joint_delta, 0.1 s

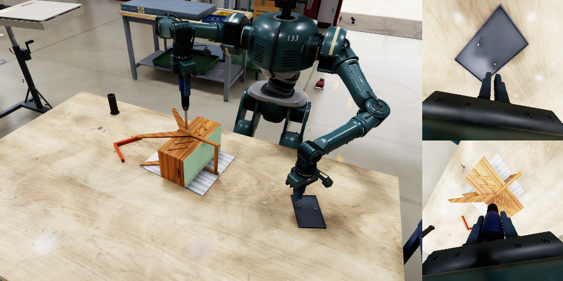R joints 106 42 -89 88 -78 103 -98, 495 -223 355, -1 0 -100, 56 83 0, 35. L joints 62 39 -76 77 -110 80 93, 522 250 47, 0 0 -100, 84 -55 0, 8. Torso joints 412. Base. Camera 1315 269 860, -72 -34 -61, -43 90 1

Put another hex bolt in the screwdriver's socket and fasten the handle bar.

R501500501499501501500466 L500500500500500500500501 B500500500
